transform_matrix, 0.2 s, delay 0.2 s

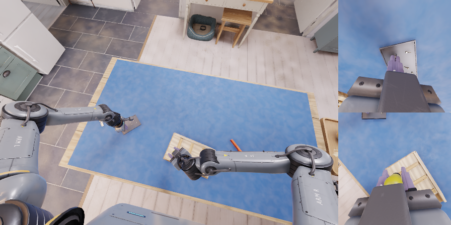R 268 -1 183, 28 41 -87, 84 -54 1, 36. L 376 372 27, 2 -4 -100, 94 35 0, 2. Base. Camera 215 12 932, 35 8 -93, 21 -98 0
right matrix: 0.465 0.841 0.276 0.268 0.735 -0.541 0.409 -0.001 0.494 0.013 -0.870 0.183; gripper: 0.036
left matrix: -0.346 0.938 0.019 0.376 0.937 0.346 -0.037 0.372 -0.042 0.005 -0.999 0.027; gripper: 0.002
base: 0.000 0.000 0.000

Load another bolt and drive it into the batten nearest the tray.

right matrix: 0.465 0.841 0.277 0.267 0.734 -0.541 0.410 -0.002 0.495 0.013 -0.869 0.177; gripper: 0.000
left matrix: -0.576 0.815 0.052 0.367 0.813 0.579 -0.062 0.347 -0.081 0.007 -0.997 0.055; gripper: 0.000
